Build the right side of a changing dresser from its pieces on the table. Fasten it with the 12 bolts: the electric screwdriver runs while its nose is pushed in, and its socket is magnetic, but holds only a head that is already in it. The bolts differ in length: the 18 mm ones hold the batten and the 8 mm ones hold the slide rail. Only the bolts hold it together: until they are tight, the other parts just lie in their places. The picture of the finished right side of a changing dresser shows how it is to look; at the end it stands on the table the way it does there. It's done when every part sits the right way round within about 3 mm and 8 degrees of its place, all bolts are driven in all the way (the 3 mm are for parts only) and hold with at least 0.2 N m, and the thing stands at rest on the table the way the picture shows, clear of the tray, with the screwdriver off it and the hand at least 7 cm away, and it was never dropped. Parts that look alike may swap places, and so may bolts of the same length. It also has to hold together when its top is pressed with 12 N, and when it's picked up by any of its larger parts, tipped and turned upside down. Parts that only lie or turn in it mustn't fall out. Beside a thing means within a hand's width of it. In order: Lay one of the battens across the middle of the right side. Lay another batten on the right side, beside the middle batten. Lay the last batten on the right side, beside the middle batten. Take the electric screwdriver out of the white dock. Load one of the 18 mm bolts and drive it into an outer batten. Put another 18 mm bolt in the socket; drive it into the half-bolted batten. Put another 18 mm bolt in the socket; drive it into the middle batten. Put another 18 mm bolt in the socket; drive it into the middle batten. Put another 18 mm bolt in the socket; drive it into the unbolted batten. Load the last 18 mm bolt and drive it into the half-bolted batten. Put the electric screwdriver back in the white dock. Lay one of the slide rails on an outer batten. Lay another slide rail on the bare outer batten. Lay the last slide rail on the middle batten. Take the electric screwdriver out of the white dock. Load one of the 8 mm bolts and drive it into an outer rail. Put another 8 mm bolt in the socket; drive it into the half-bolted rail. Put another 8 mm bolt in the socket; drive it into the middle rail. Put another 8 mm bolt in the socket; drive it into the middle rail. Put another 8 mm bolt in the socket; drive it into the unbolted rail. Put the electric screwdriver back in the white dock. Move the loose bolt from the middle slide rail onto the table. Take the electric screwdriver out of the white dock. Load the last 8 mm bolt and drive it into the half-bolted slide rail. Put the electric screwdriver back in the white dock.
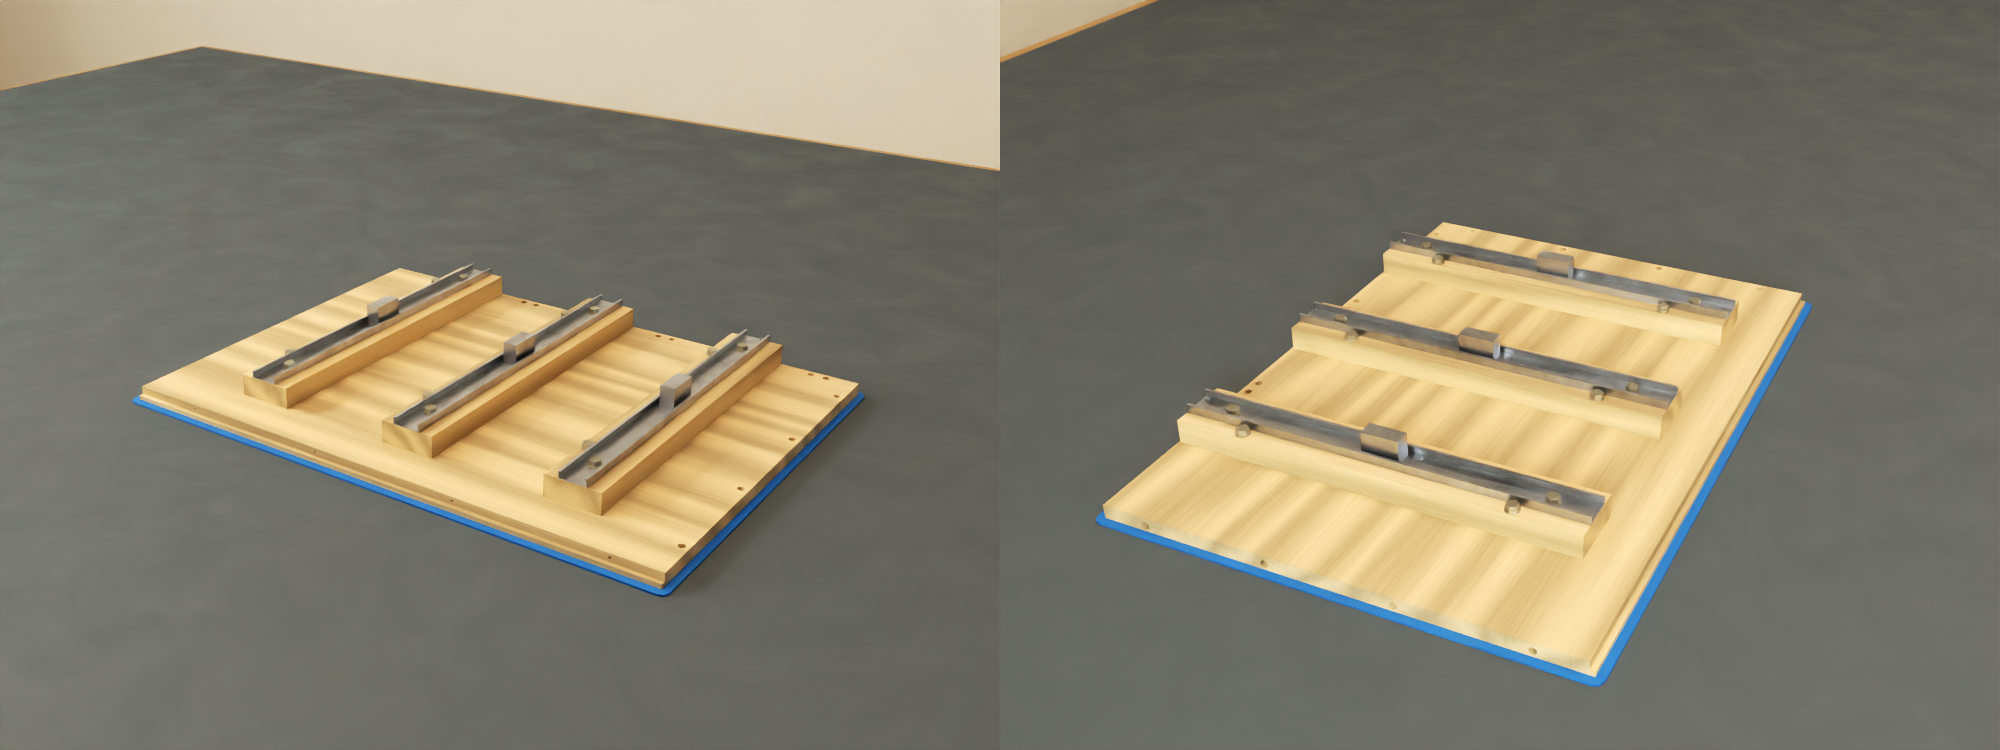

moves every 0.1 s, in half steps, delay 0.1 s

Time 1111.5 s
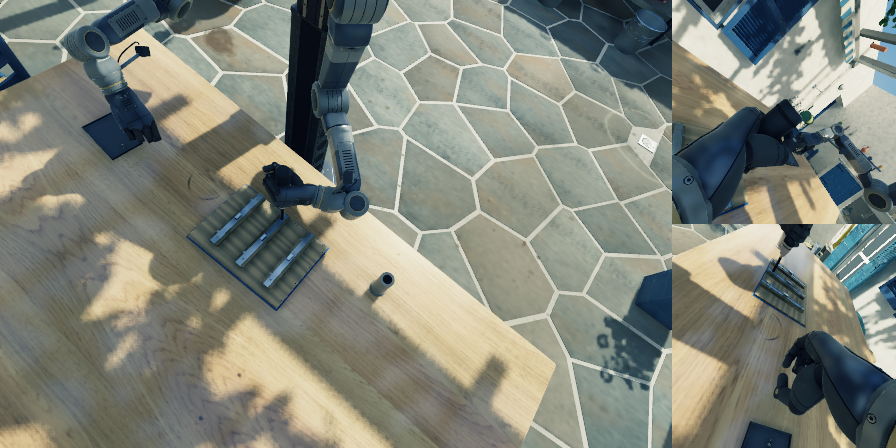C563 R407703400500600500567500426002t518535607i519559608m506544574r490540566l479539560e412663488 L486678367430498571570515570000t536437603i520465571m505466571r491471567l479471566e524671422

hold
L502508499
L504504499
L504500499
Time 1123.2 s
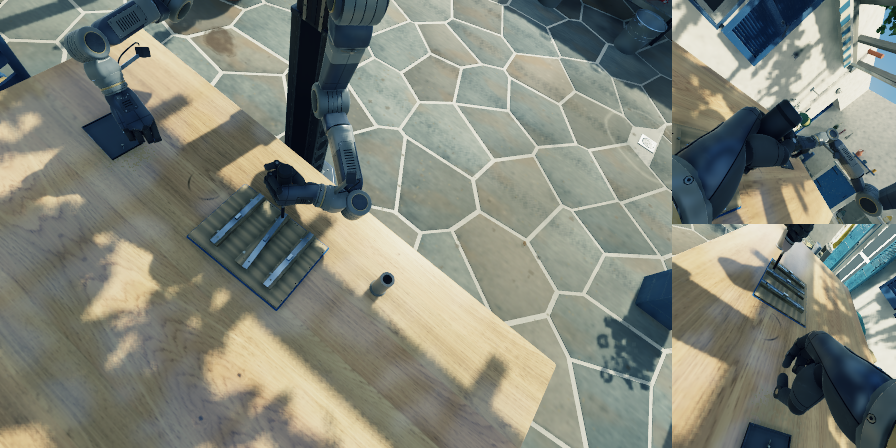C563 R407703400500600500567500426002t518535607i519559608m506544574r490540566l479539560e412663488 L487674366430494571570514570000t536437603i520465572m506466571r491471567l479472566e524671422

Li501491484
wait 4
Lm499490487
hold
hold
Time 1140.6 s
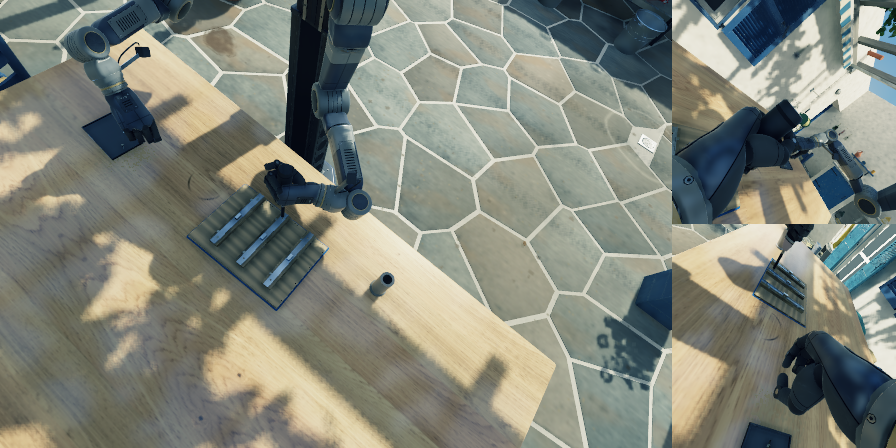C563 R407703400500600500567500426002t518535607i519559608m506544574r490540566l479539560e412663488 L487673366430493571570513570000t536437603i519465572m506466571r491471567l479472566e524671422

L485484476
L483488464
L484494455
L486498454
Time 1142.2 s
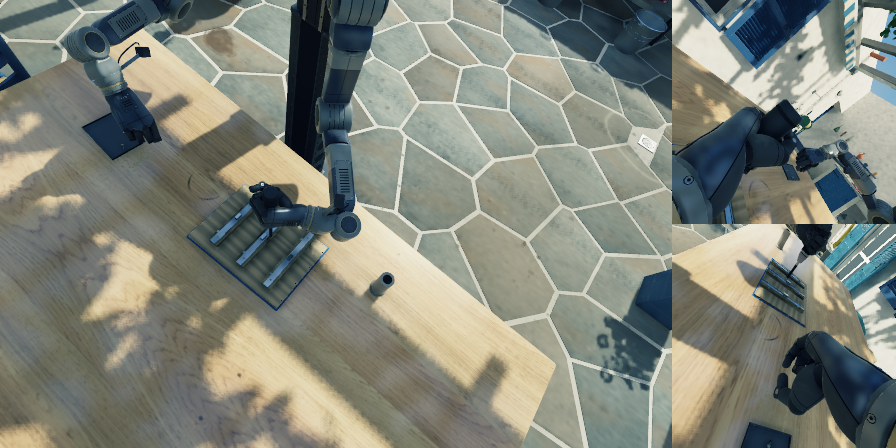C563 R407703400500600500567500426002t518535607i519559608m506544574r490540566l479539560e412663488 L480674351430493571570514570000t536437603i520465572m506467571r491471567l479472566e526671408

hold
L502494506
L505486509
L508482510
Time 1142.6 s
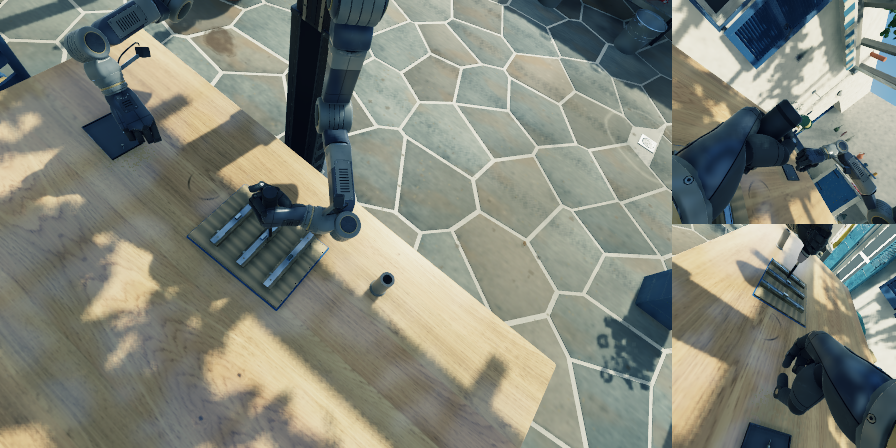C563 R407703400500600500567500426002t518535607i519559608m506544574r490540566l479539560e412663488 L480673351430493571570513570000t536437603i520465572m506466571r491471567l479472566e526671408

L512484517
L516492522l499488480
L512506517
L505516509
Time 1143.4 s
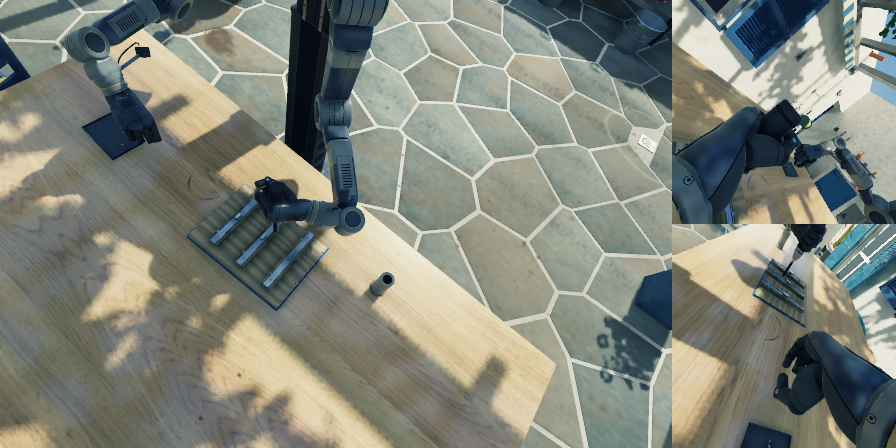C563 R407703400500600500567500426002t518535607i519559608m506544574r490540566l479539560e412663488 L483675355430493571570514570000t536437603i520465572m506466571r491471567l479472566e526671412

L496498506
L498498505
L498498505
L496498506
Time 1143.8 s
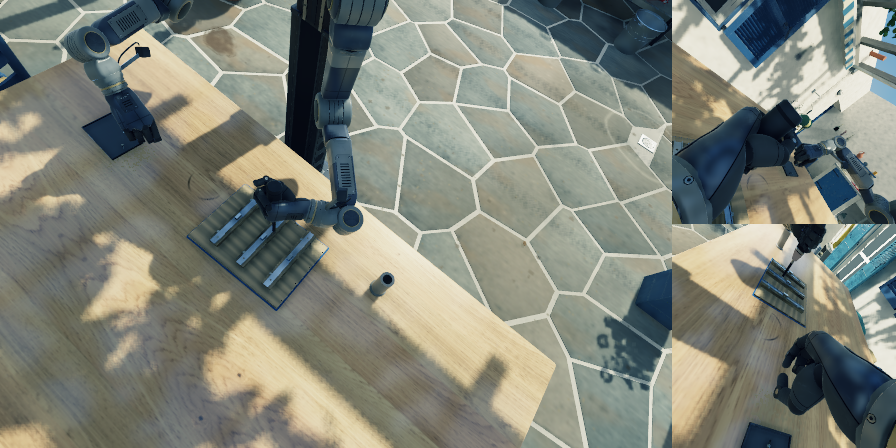C563 R407703400500600500567500426002t518535607i519559608m506544574r490540566l479539560e412663488 L482675356430493571570514570000t536437603i520465572m506466571r491471567l479472566e526671412

L496498506
L496498508m499490487
L495496508
L494496506
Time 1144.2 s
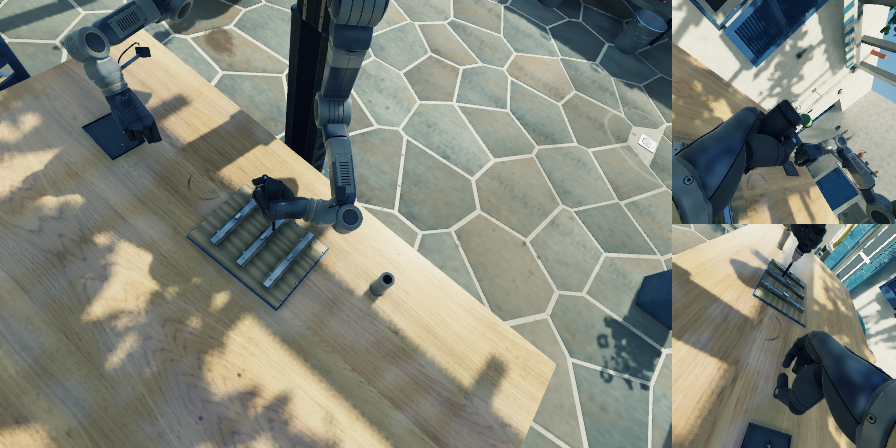C563 R407703400500600500567500426002t518535607i519559608m506544574r490540566l479539560e412663488 L481675356430494571570513570000t536437603i520465572m505466571r491471567l479472566e526671413

L494498506
L496498506i501491485
L498498505
L498498505
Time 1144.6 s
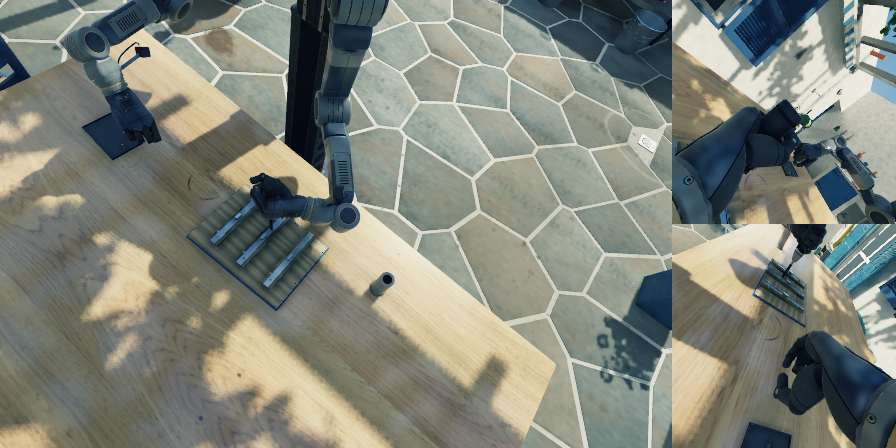C563 R407703400500600500567500426002t518535607i519559608m506544574r490540566l479539560e412663488 L480675357430493571570513570000t536437603i520465572m505466571r491471567l479472566e526671414

L498496505
L498496505
L498498505
L497498503m500491486
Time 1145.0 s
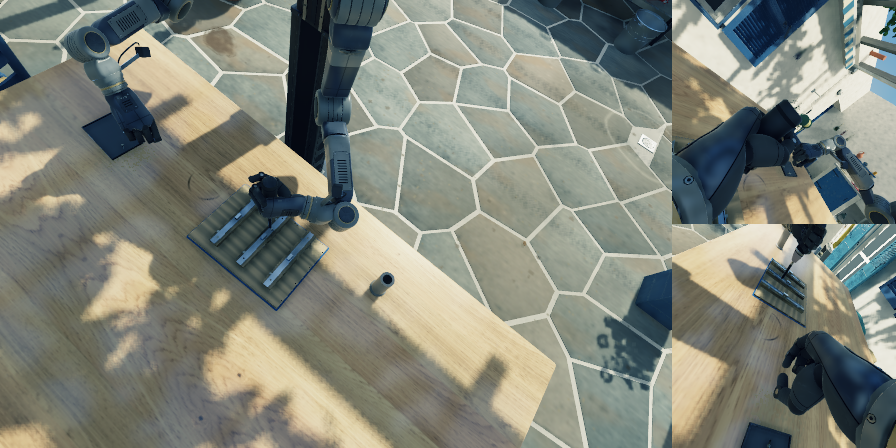C563 R407703400500600500567500426002t518535607i519559608m506544574r490540566l479539560e412663488 L479675358430493571570514570000t536437603i519465572m505466571r491471567l479472566e526671415

L501498502
L504496501
L506492498l500488479
L506486500
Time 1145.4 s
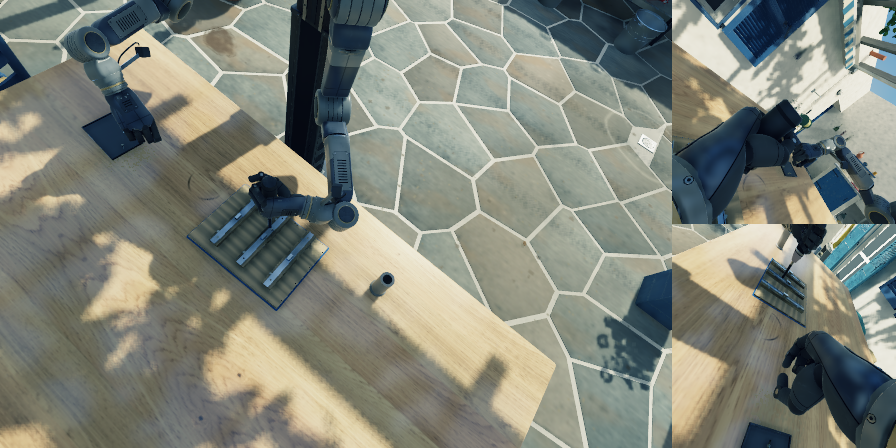C563 R407703400500600500567500426002t518535607i519559608m506544574r490540566l479539560e412663488 L479674358430493571570513570000t536437603i519465572m505467571r491471567l479472566e526671415

L508478504
L512476510
L522484526
L531494538m500490487
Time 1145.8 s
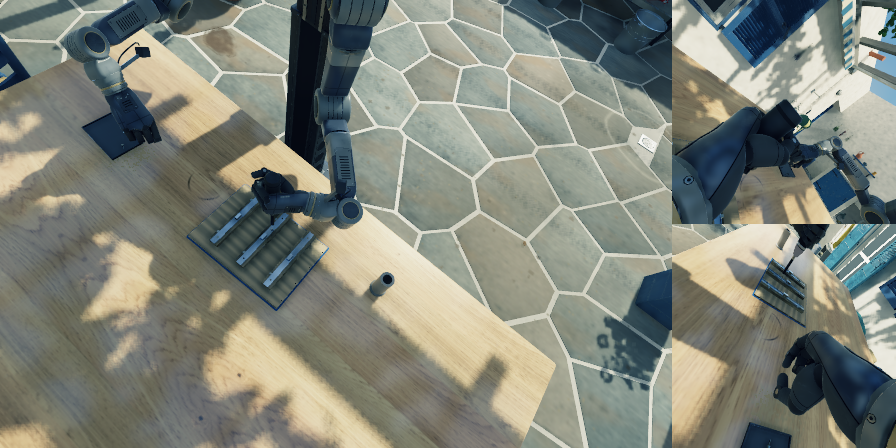C563 R407703400500600500567500426002t518535607i519559608m506544574r490540566l479539560e412663488 L481671359430493571570514570000t536437603i519465572m505467571r491471567l479472566e525671416

L531502538
L525506527
L514512514
L502514506
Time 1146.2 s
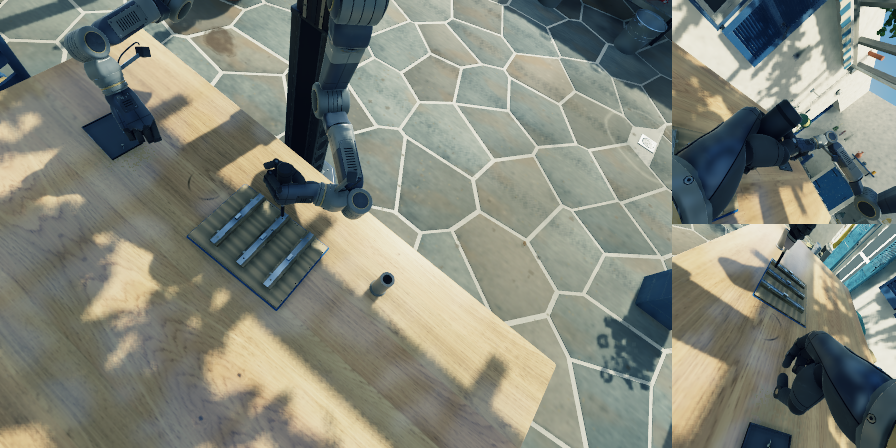C563 R407703400500600500567500426002t518535607i519559608m506544574r490540566l479539560e412663488 L487672366430493571569513571000t536437603i519465572m506466571r491471567l479472566e524671422

L499508503l499488479
hold
hold
hold
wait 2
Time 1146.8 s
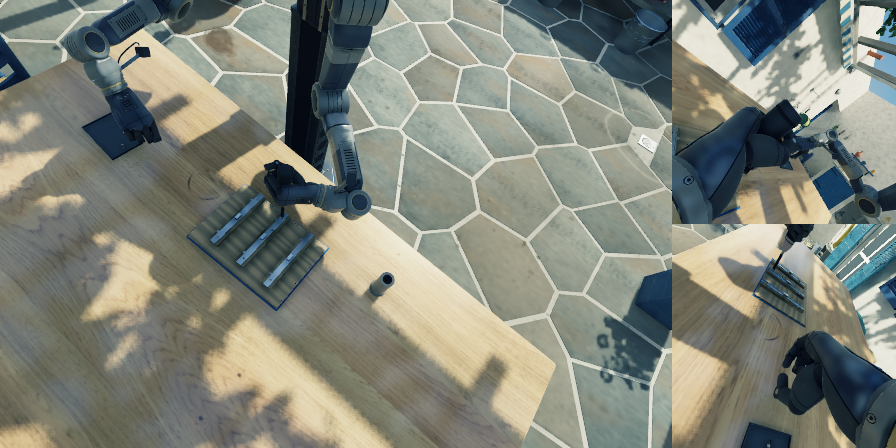C563 R407703400500600500567500426002t518535607i519559608m506544574r490540566l479539560e412663488 L487673366430493571570514570000t536437603i519465572m506466571r491471567l479472566e524671422

hold
Li502491485
hold
hold
hold
hold
hold
hold
hold
hold
hold
hold
hold
hold
hold
hold
Ll499488480
hold
hold
hold
hold
hold
hold
hold
hold
hold
hold
hold
hold
hold
hold
hold
hold
hold
hold
hold
Ll499488479
Li501491484
hold
hold
hold
hold
hold
hold
hold
hold
hold
hold
Lr500488486
Ll500488479
Li502491485
hold
hold
Lr499489485
hold
hold
hold
Lr498489485
hold
hold
hold
Ll499488480
hold
hold
hold
hold
Li501491485
hold
Lr499488485
hold
hold
hold
hold
hold
hold
hold
hold
hold
hold
hold
hold
Ll499488479
hold
hold
hold
hold
Li502491485
hold
Lr500488485
hold
hold
hold
hold
Lr499489485
hold
hold
hold
hold
Lr498489485
hold
hold
Lm499491486
hold
hold
hold
hold
hold
Lr499488485
Lm500490487
hold
Li501491485
hold
hold
hold
hold
hold
hold
hold
hold
Lr499488485
hold
hold
hold
hold
hold
Ll500488479
Li502491485
hold
hold
hold
hold
hold
hold
hold
Lm500490487
hold
hold
hold
hold
Ll499488480
hold
hold
hold
hold
hold
hold
hold
hold
hold
hold
Li501491485
hold
hold
hold
hold
hold
hold
hold
hold
hold
hold
hold
hold
hold
hold
hold
Li502491485l499488479
hold
hold
hold
hold
hold
Lm500491486
hold
hold
hold
hold
hold
hold
hold
hold
hold
hold
Lm500490487
hold
hold
hold
hold
Li501491485
hold
hold
hold
hold
hold
hold
hold
hold
Lm499490487
hold
hold
hold
hold
hold
Li502491485
hold
hold
Lm500490487
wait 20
Lm500491486
Ll500488479
Li501491485
hold
hold
hold
hold
Lm500490487
hold
hold
hold
hold
hold
hold
Ll499488480
hold
Li502491485
hold
hold
hold
hold
hold
hold
hold
hold
hold
hold
hold
hold
hold
hold
hold
hold
hold
hold
Li501491485
hold
hold
hold
hold
hold
hold
hold
hold
hold
hold
hold
hold
hold
Li502491485
hold
hold
Ll499488479
hold
hold
hold
hold
Lm499490487
hold
hold
hold
hold
hold
hold
hold
hold
hold
hold
Lm500491487
R497498499500502500500 L501496502i501491485
R490498491500506500500 L501490502
R479496478499514503500 L501482502497500499500
R460492461499528503500 L496474508492502496500
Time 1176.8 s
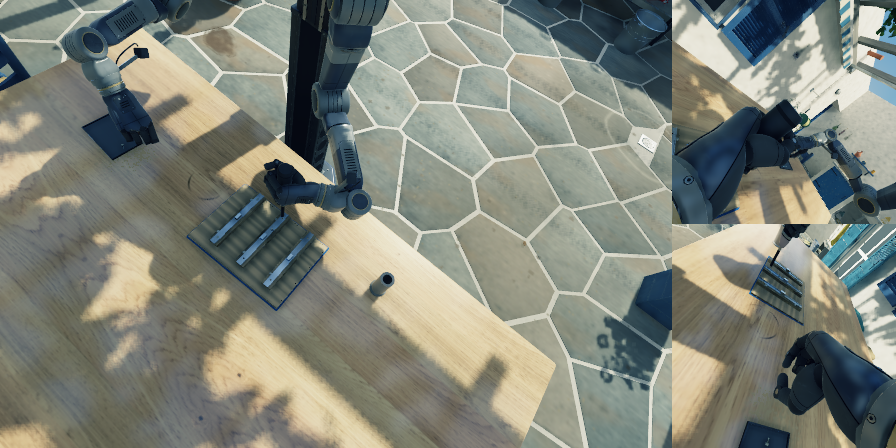C563 R405703398500600500564500423002t518535607i519559608m506544574r490540566l479539560e411663487 L487672366430493571570514570000t536437603i519465572m505466571r491471567l479472566e524671422

R443492453499544504500 L491470516484506491500
R431498457500556506500 L484478527471510485500
R427504469498562507500 L479492535461512480500
R428510490498564507500 L476504539451516477500
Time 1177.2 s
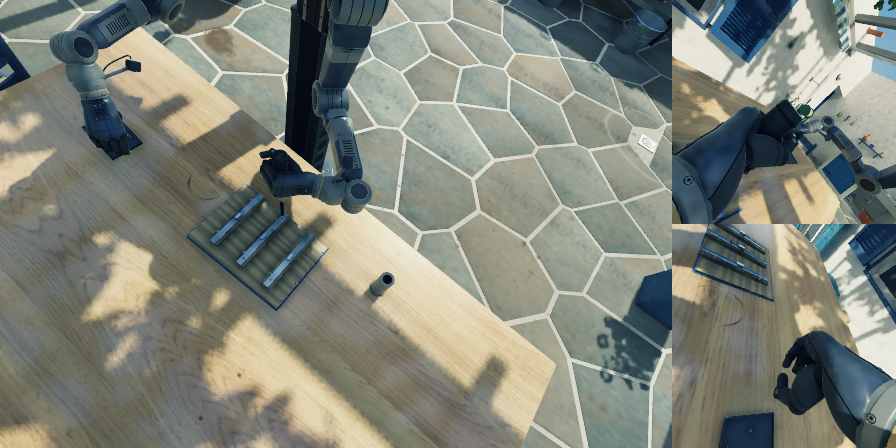C563 R391702388497600501533502406002t518535607i519559608m506544574r490540566l479539560e408661483 L484668370434510574575518564000t536437603i519465572m505466571r491471567l479472566e524671423

R438516512498564507500 L474512541446518473500
R451520535498564507500 L473518544446518473500
R464524553498564507500e573530527 L474522546446518473500
R483524572499564509500 L473526548444518474500
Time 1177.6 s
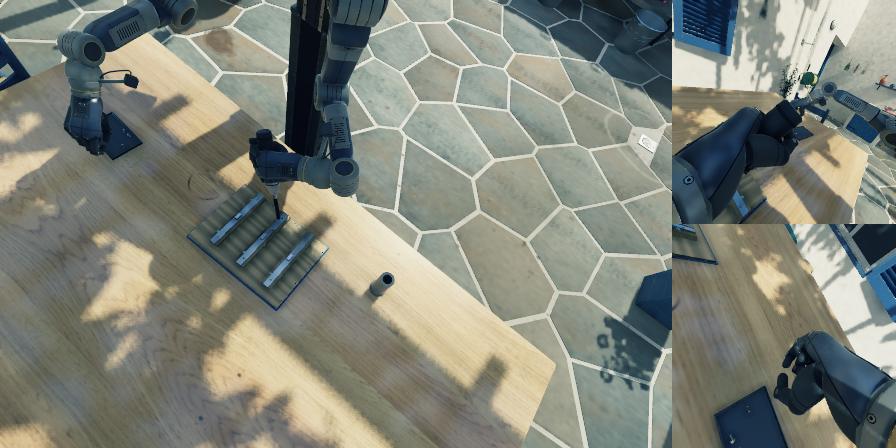C563 R378706392493600503485502401002t518535607i519559608m506544574r490540566l479539560e415665485 L478674379450551570586524544000t536437603i519465572m505466571r491471567l479472566e525670427

R502522582501562508500 L471528549444516474500i502491485e504488547
R515516584500554506500 L471530549445516471500
R522512577502544506500 L471532549446518473500
R520508556501530504500 L472534551446518473500
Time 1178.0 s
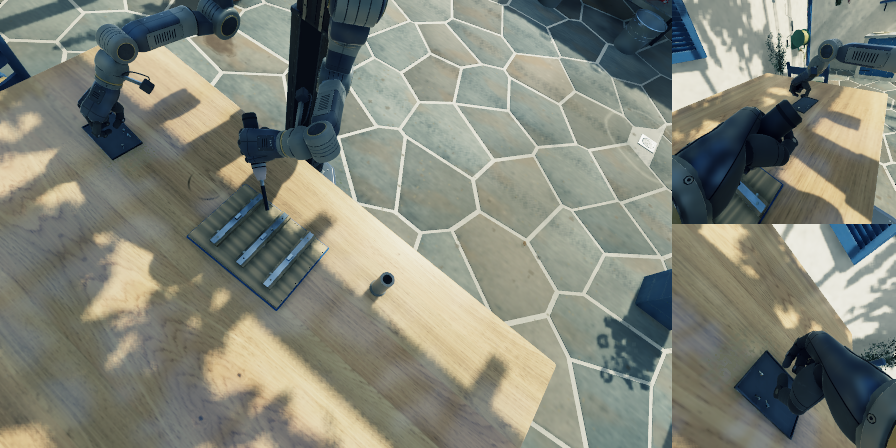C563 R379711409491599506445500417002t518535607i519559608m506544574r490540566l479539560e443671487 L472682389473584547596518522000t536437603i520465572m505466571r491471567l479472566e527668438

R515504535501518502500 L470536551447518477500m500490487
R507502519 L468538554453526483500
R503500508 L468542554464532490500
L470544551483540500500
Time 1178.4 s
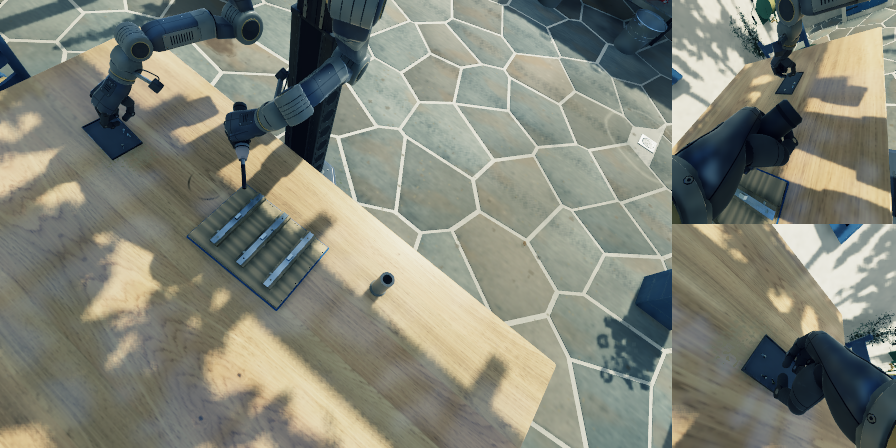C563 R381712416490599507436499423002t518535607i519559608m506544574r490540566l479539560e460670483 L466692399493598516600507499000t536437603i520465572m506466571r491471567l479472566e536663449

L471544549502546510500
L474542541514550516500
L479536535524550519500
L480532533528550520500
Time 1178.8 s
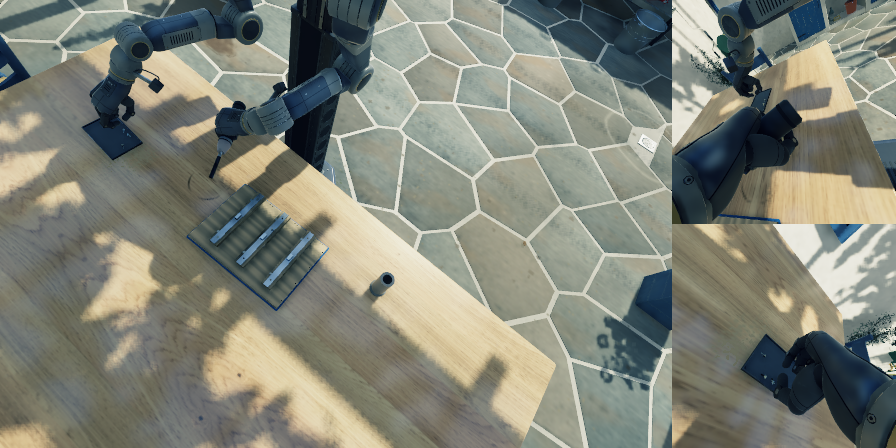C563 R381712416490599507436499423002t518535607i519559608m506544574r490540566l479539560e460670483 L460702410492597521592515464000t536437603i520465572m506466571r491471567l479472566e538665443

L480530533528550520500r498489486
L480526533526546518500
L480518528523538515500
L487512522517526511500
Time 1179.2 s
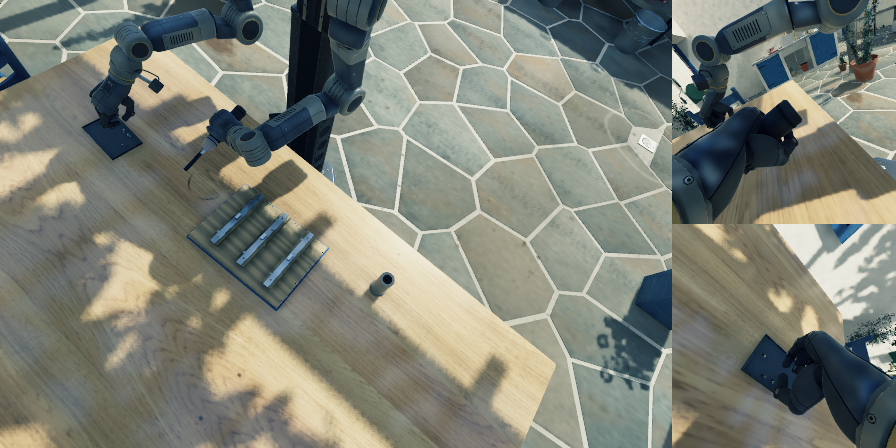C563 R381712416490599507436499423002t518535607i519559608m506544574r490540566l479539560e460670483 L455709418492590544571536439000t536437603i520465571m506466571r491471567l479472566e533670428

L492506513509514507500
L498500507503506503500
hold
Li501491485
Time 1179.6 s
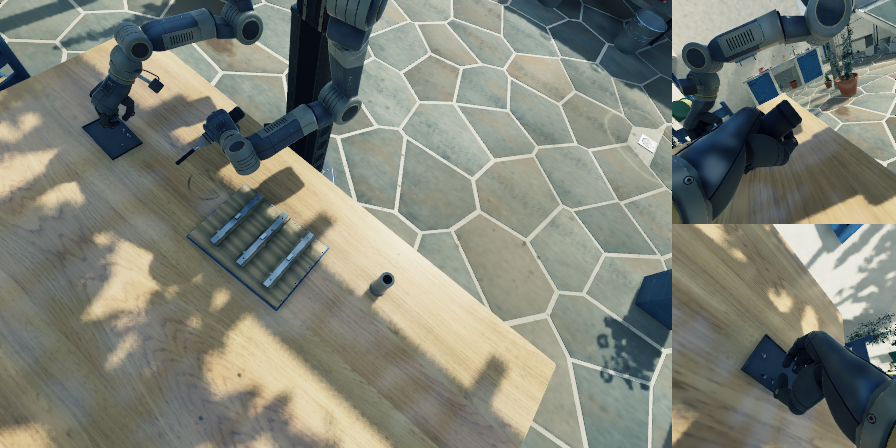C563 R381712416490599507436499423002t518535607i519559608m506544574r490540566l479539560e460670483 L453710421493586550562543435000t536437603i520465571m506466571r491471567l479472566e531671420

L502496499499498503500
hold
L500498500r499488486
hold
hold
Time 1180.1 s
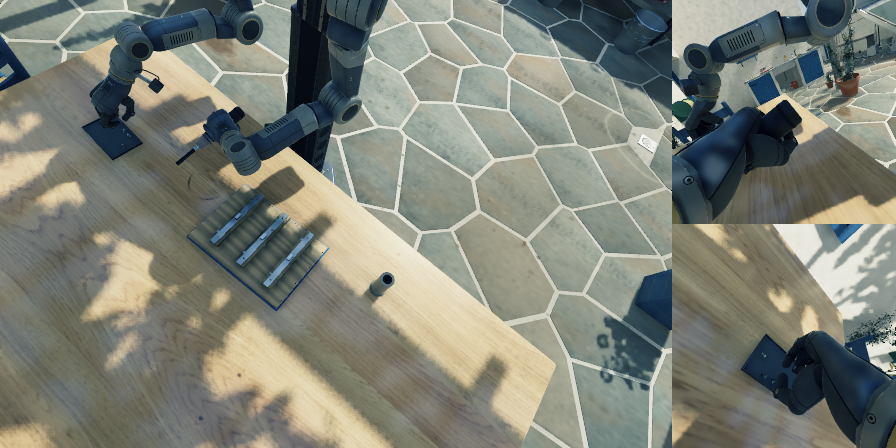C563 R381712416490599507436499423002t518535607i519559608m506544574r490540566l479539560e460670483 L453710421492586551563544436000t536437603i519465571m505466571r491471567l479472566e531671421

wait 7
Li502491485
hold
hold
Lr499488485
hold
Ll500488480
Lm500491486
hold
hold
hold
hold
R503508501500498500500 Lm500490487
R501522502500496500500
R501536502500494500500 Ll499488480
R501546502501494502500
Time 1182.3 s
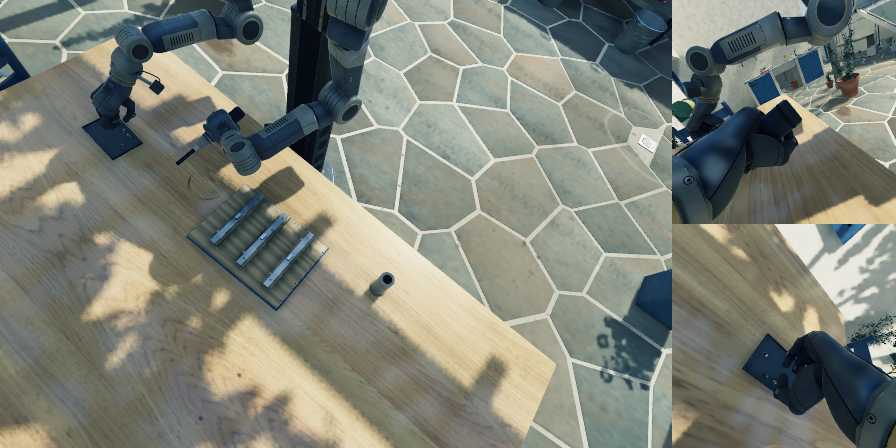C563 R381714416490599507437500422002t518535607i519559608m506544574r490540566l479539560e460670483 L453710421492586551563544436000t536437603i520465571m506467571r491471567l479472566e531671421

R501546502500494500500
R503536501 Li501491485
R501522502500494500500
R500512500501484502500
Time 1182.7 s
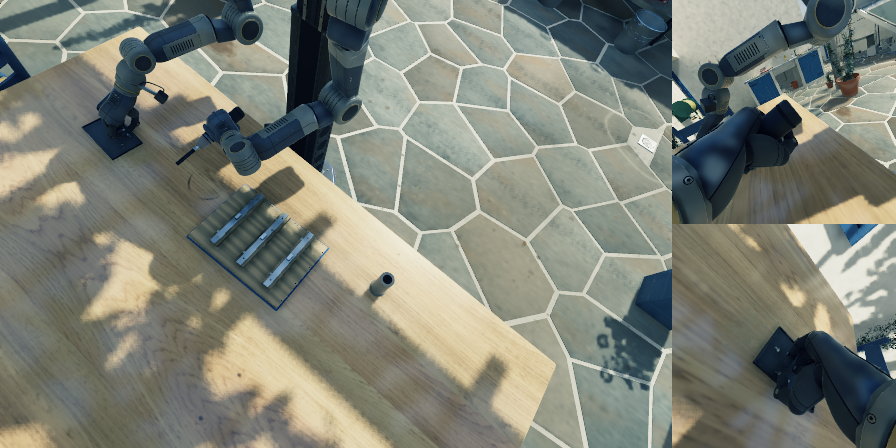C563 R381724416490599507440500420002t518535607i519559608m506544574r490540566l479539560e460670483 L453710420492586551563544436000t536437603i520465571m506467571r491471567l479472566e531671421

R499504496501470502500
R498500494500456500500
R498498494497450499500
R498500494497448499500
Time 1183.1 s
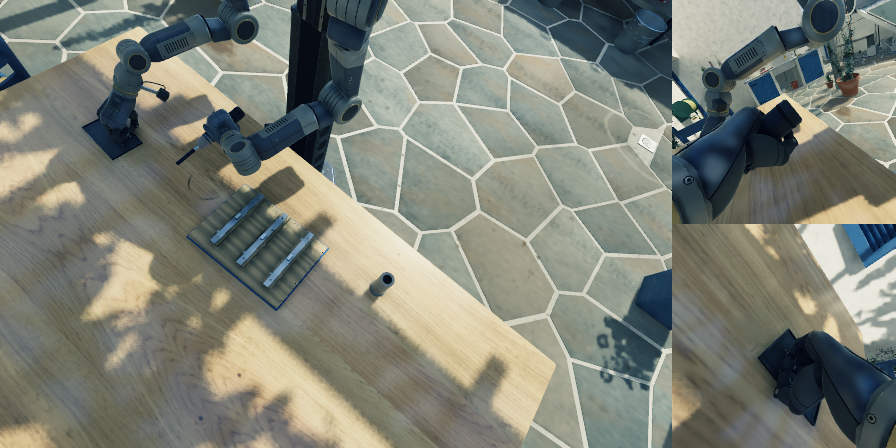C563 R381725415488599506459500409002t518535607i519559608m506544574r490540566l479539560e456671484 L453710421492586551563544436000t536437603i519465571m506467571r491471567l479472566e531671421

R500500494500448500500 Lr499488486
R501500496500448500500
R502500495500448500500
R504498494500448500500
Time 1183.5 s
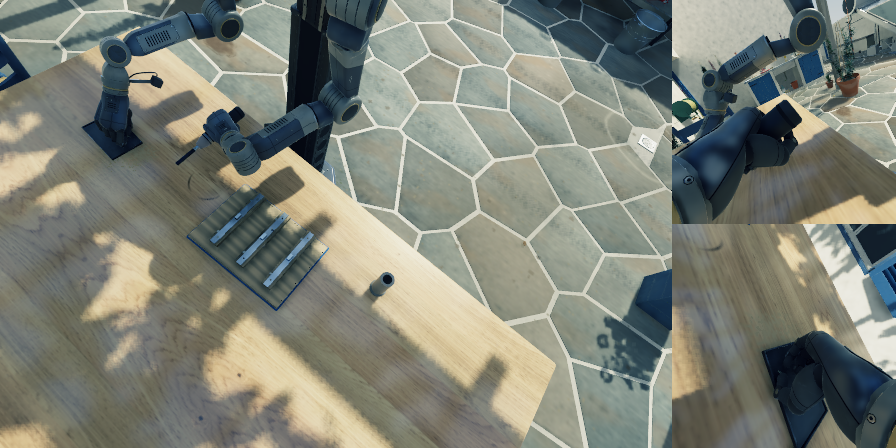C563 R380726413487599501493500400002t518535607i519559608m506544574r490540566l479539560e444671486 L453710421492586551563544436000t536437603i519465571m506467571r491471567l479472566e531671421

R505498496500448500500e430490513
R503498497500448500500
R504500499499448498500
R507498495499448498500 Lm499490487
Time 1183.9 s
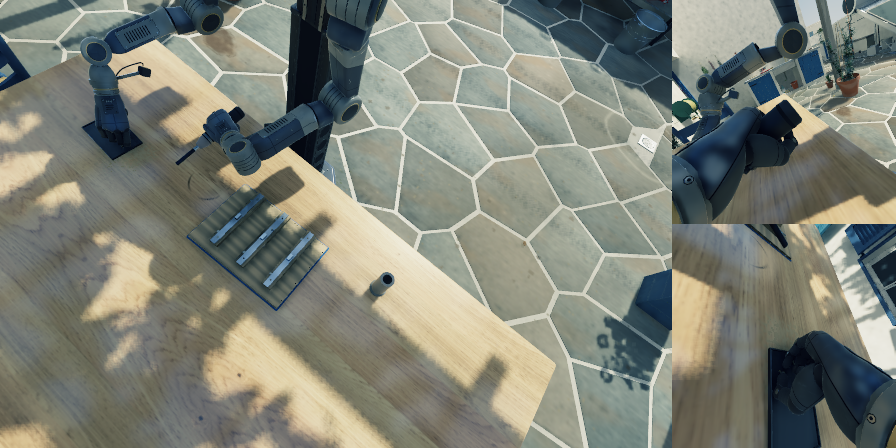C563 R381726412488599495538500407002t518535607i519559608m506544574r490540566l479539560e430669488 L453710421492586551563544436000t536437603i519465571m506467571r491471567l479472566e531671421

R505496496500450500500 L502496499498502501500i502491485
R506496498500456500500
R504488501500468500500 L503498501498500501500
R503476503500484500500
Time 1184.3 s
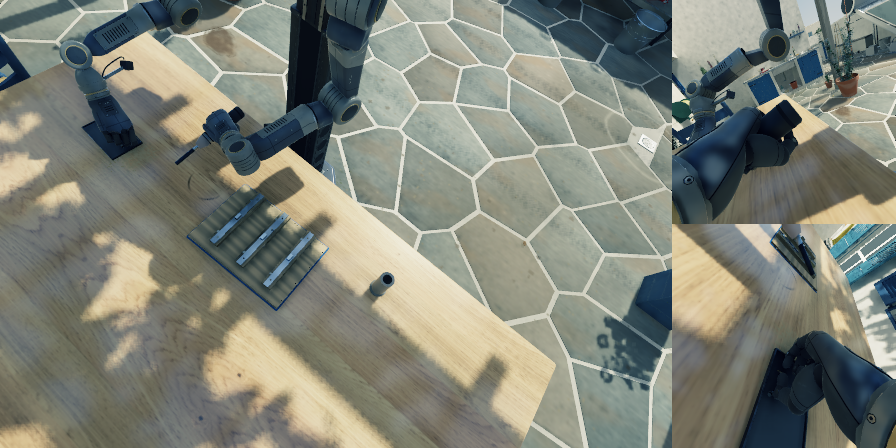C563 R382725411491599491569500428002t518535607i519559608m506544574r490540566l479539560e416665487 L453710420492586550562544435000t536437603i520465571m505466571r491471567l479472566e531671420

R502462506 Lm500490487
R501448504
R503448501 L502496499
R501458502
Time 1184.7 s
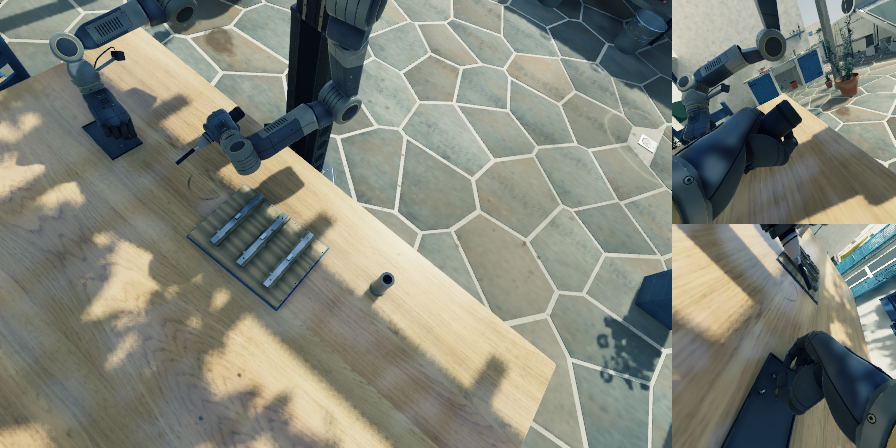C563 R382718411492599491574500433002t518535607i519559608m506544574r490540566l479539560e414665487 L453710421492586550562544435000t536437603i520465571m505466571r491471567l479472566e531671421

R501474502
hold
hold
hold
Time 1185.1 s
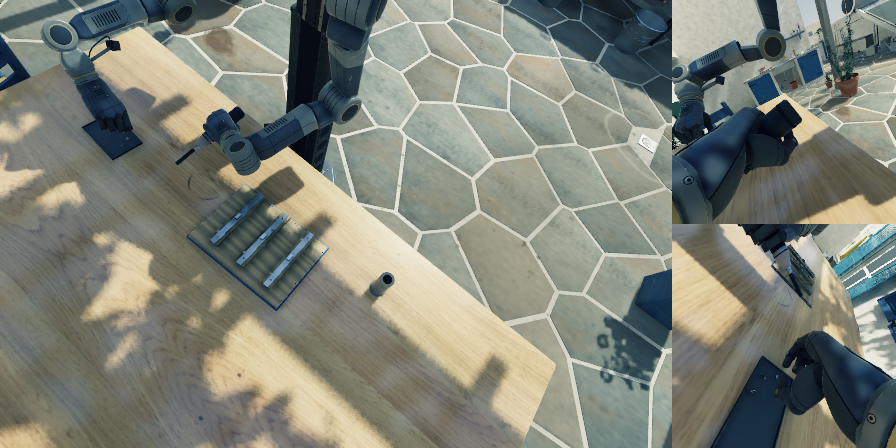C563 R382712411492599491574500433002t518535607i519559608m506544574r490540566l479539560e414664487 L453710420492586550562544435000t536437603i520465571m505466571r491471567l479472566e531671421

hold
Li501491485
R503498501
hold
hold
hold
hold
hold
hold
hold
Lr498489485
hold
Ll498488480
Li502491485
hold
Ll499488480
hold
Lr499488486
hold
hold
hold
Ll500488480
hold
hold
hold
hold
Lm500490488
hold
hold
hold
Li501491485
hold
Lm500490487
hold
Ll499488480
hold
hold
Lr499488486
hold
hold
hold
hold
hold
Li502491485
hold
hold
hold
hold
hold
hold
Lr499489485
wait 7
Li501491485
Lm500491486
hold
hold
hold
hold
hold
hold
Lm499490487
Lr499488486
R503498501500504500500 L502494495501498502500
R503498501499510498500 L503486486504496501500
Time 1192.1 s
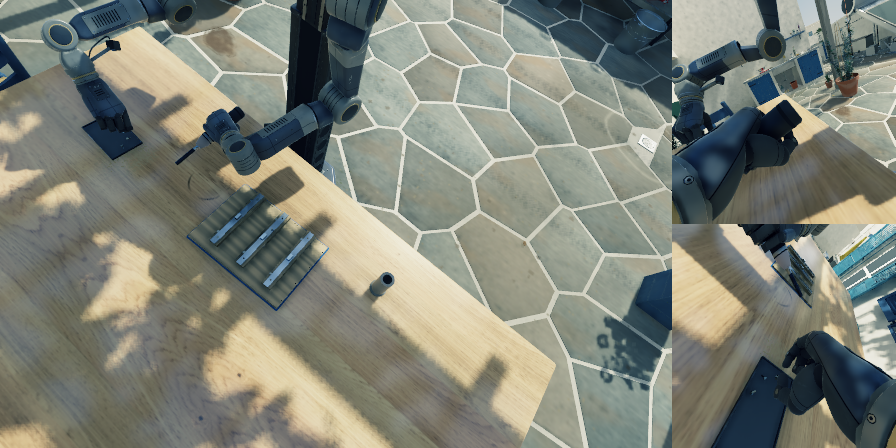C563 R382712411492599491574500433002t518535607i519559608m506544574r490540566l479539560e414664487 L453710421492586550562544435000t536437603i519465571m505467571r491471567l479472566e531671421

R503498501499524498500 L506476468512490498500
R502500499499540498500 L510464445523480498500i502491485
R502500499501550496500 L512452432531474497500m500490487
R504498501501558496500 L513444425537470495500
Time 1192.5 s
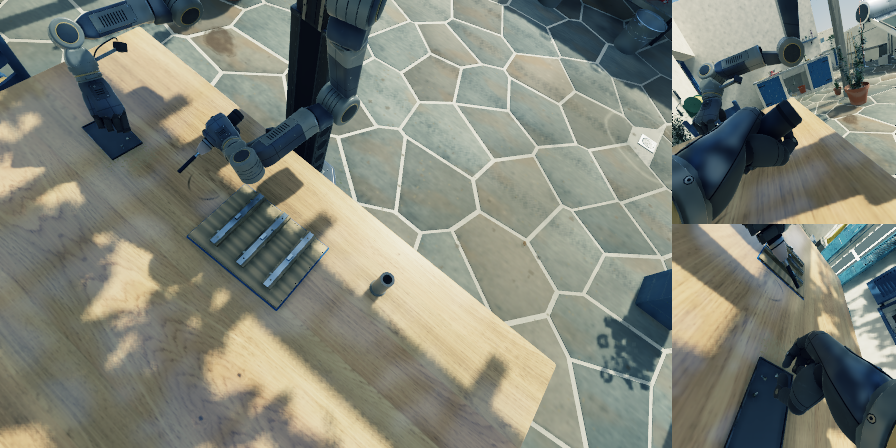C563 R382712411492599492561499420002t518535607i519559608m506544574r490540566l479539560e420667488 L454705414488580559568550446000t536437603i520465571m505467571r491471567l479472566e529671419

R503498501501562496500 L515440422538470495500
R503498501501562496500 L515440422537470495500
R503498501501562496500 L513440423537470495500
R503498501501562496500 L513440425535470496500
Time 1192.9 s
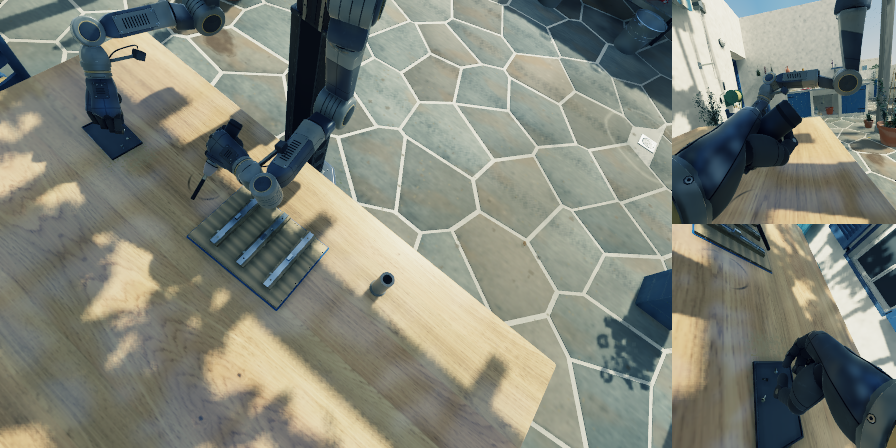C563 R382712411494600496519497402002t518535607i519559608m506544574r490540566l479539560e435670488 L456692397475561575579558480000t536437603i520465571m505467571r491471567l479472566e527671415

R501500502501560496500 L514438427535472496500
R501500502501560496500 L511438426535472496500
R503498503501562496500 L511440426535470496500
R503498503501562496500 L513440425535470496500
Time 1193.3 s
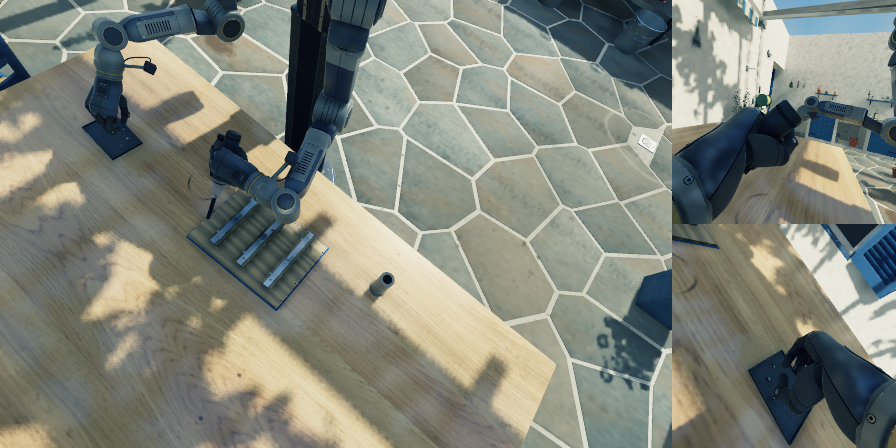C563 R382712412496600499471498404002t518535607i519559608m506544574r490540566l479539560e448671486 L458678380459539582582556515000t536437603i520465571m505467571r491471567l479472566e526671411

R503498501499562496500 L515440424537470495500
R501500502495562498500e536496493 L515440424537470495500
R501500504493564498500 L513442425537468495500
R502498506493564498500 L513442425538466495500
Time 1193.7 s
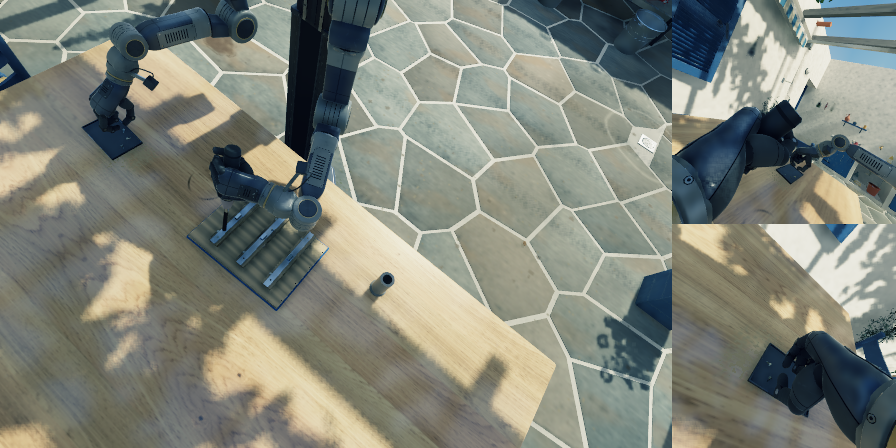C563 R382712412499600498431498428002t518535607i519559608m506544574r490540566l479539560e457670485 L460664362441517579576544548000t536437603i520465571m505467571r491471567l479472566e525671409

R504498505491562499500 L512448428538468495500m500490487
R502500506491562499500e509498495 L512454432537470495500
R502502506491562499500 L508466446528476496500i501491485
R501500504492562501500 L506478464518484496500
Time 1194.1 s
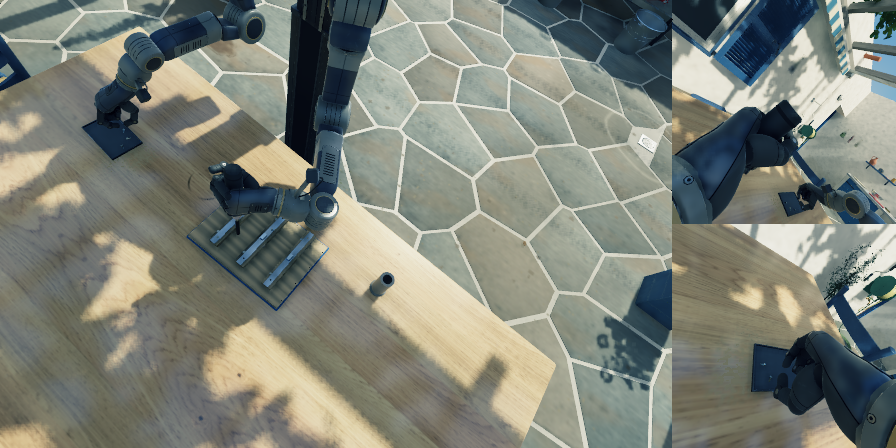C563 R383711412498600493407496463002t518535607i519559608m506544574r490540566l479539560e461670483 L462653347425499566564525573000t536437603i520465571m505467571r491471567l479472566e525671408

R501498502492558501500 L502488482508492497500
R502500506491550499500 L501494496
R502502510493544498500e364500534
R501502508493546498500 L499498504499500498500
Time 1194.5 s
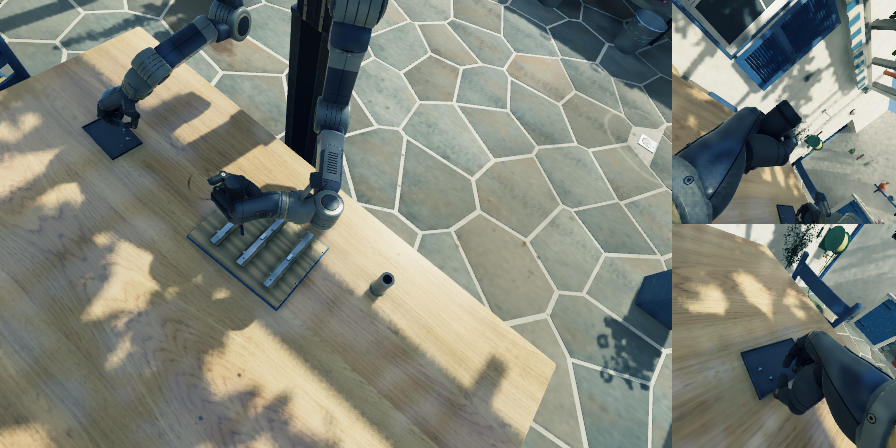C563 R383711412493599487401495512002t518535607i519559608m506544574r490540566l479539560e448671487 L463649339419493558557514581000t536437603i519465571m505467571r491471567l479472566e525671407

R501498504491554499500
R503496501491558499500
R504496501491554499500
R504498501493544498500 Lr498489486
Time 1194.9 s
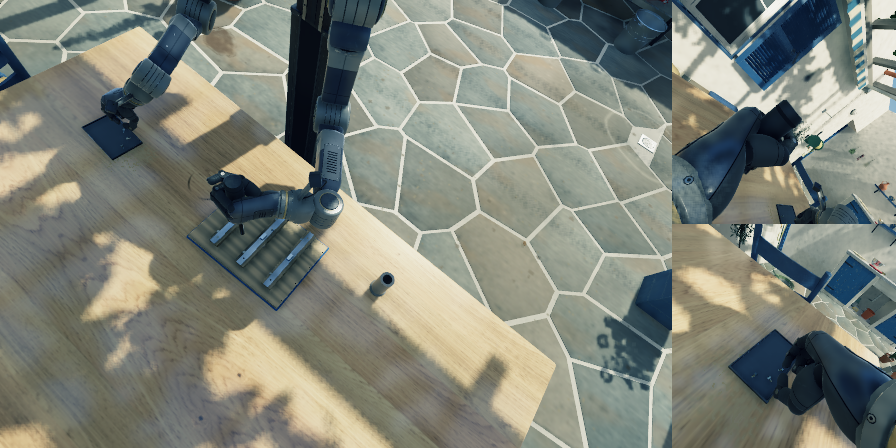C563 R383712413488598485413497550002t518535607i519559608m506544574r490540566l479539560e427669485 L463649339419493558556514581000t536437603i519465571m505467571r491471567l479472566e525671407

R503500503495530498500
R501500504497516499500
R501498502
Li502491485
